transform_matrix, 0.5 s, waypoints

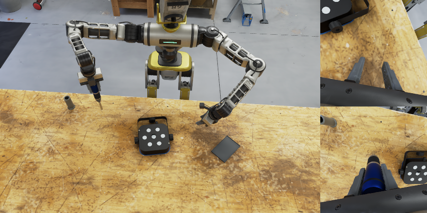R 388 -373 303, 1 0 -100, -38 92 0, 34. L 417 193 114, -25 -42 -87, -86 51 0, 40. Base. Camera 1161 20 1245, -59 -4 -81, -7 100 0
right matrix: -0.924 -0.383 0.007 0.388 -0.383 0.924 0.003 -0.373 -0.007 0.001 -1.000 0.303; gripper: 0.034
left matrix: -0.442 -0.861 -0.250 0.417 -0.749 0.508 -0.425 0.193 0.493 0.000 -0.870 0.114; gripper: 0.040
base: 0.000 0.000 0.000

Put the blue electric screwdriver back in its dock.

right matrix: -0.924 -0.383 0.007 0.321 -0.383 0.924 0.003 -0.548 -0.007 0.001 -1.000 0.305; gripper: 0.024
left matrix: -0.442 -0.861 -0.250 0.417 -0.750 0.508 -0.424 0.194 0.493 0.000 -0.870 0.115
